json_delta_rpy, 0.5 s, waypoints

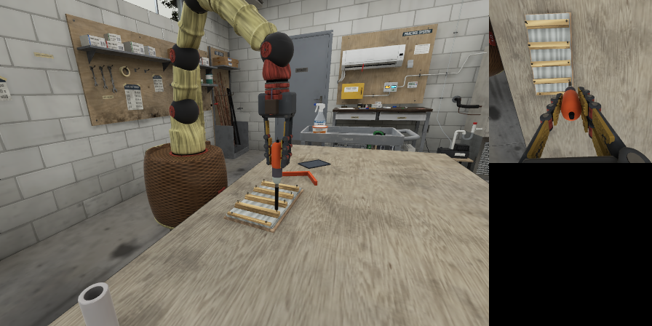R 538 -232 966, 1 0 -100, 100 -8 1, 33. Base. Camera 712 -817 1141, -41 86 -29, 91 42 -3

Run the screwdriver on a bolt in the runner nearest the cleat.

{"arm": {"position": {"x": -3.6, "y": 8.2, "z": -1.1}, "grip": 0.00}}
